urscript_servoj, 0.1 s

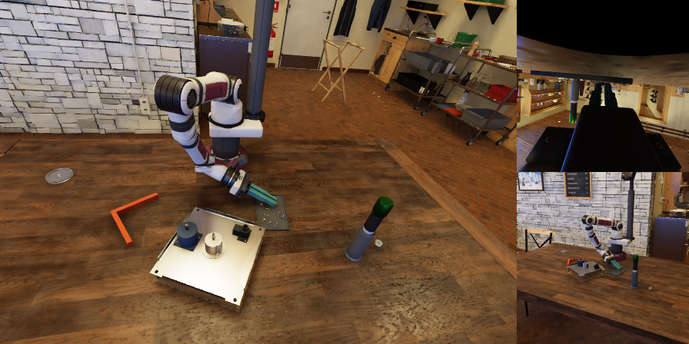R joints 26 69 141 74 82 -57, 240 133 781, 34 86 -38, -93 36 -1, 6. Camera 755 -66 1329, -75 20 -62, 17 98 11
servoj([0.4454, 1.2053, 2.4650, 1.2989, 1.4325, -0.9864])
rq_move(236)

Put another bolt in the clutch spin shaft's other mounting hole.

servoj([0.4417, 1.1080, 2.4346, 1.2049, 1.3841, -0.9024])
rq_move(255)
